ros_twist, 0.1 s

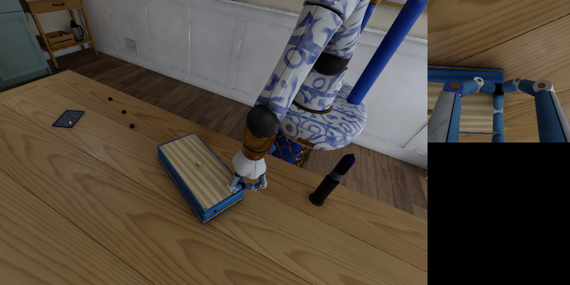R 469 -88 66, -1 0 -100, 79 62 -1, 13, tips 0 -15 132, 13 6 132, -13 6 132. Base. Camera 851 -33 577, -67 -30 -68, -48 87 9

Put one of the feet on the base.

twist: {linear: {x: 0.000, y: 0.000, z: 0.000}, angular: {x: 0.00, y: 0.00, z: 0.00}}
gripper: {position: 0.000}
thumb: {thumb_x: 0.000, thumb_y: -0.018, thumb_z: 0.011}
index: {index_x: 0.020, index_y: 0.019, index_z: 0.018}
middle: {middle_x: -0.022, middle_y: 0.009, middle_z: 0.008}
cmd_vel: {linear: {x: 0.000, y: 0.000}, angular: {z: 0.00}}
